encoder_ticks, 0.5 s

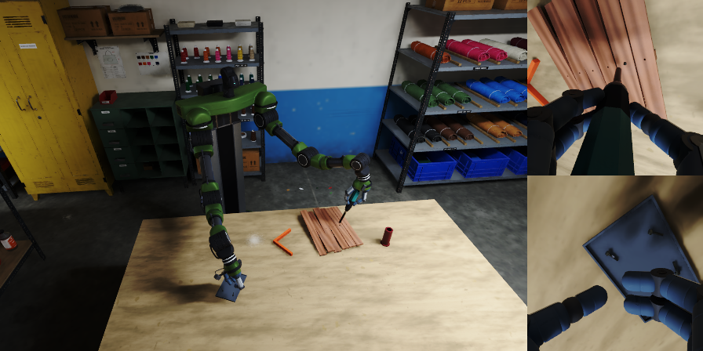R joints 20 51 55 18 -69 152, 768 -441 821, 0 0 -100, -99 -11 0, 12, tips 0 -15 129, 12 14 130, -12 14 131. L joints 8 64 52 -6 -95 -139, 776 282 950, -13 -36 -92, 65 67 -35, 19, tips 0 18 144, 12 -18 147, -12 -17 146. Torso joints 458. Base. Camera 1547 -808 2000, -68 47 -57, 57 82 -1
2281,2623,2675,2255,1259,3780,12,0,-15,129,12,14,130,-12,14,131,2139,2776,2639,1975,962,464,19,0,18,144,12,-18,147,-12,-17,146,458,0,0,2048

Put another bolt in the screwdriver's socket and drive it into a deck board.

2281,2622,2675,2255,1259,3780,12,0,-15,129,12,14,131,-12,14,131,2139,2776,2640,1975,961,464,4,0,-4,135,12,4,137,-12,4,136,458,0,0,2048
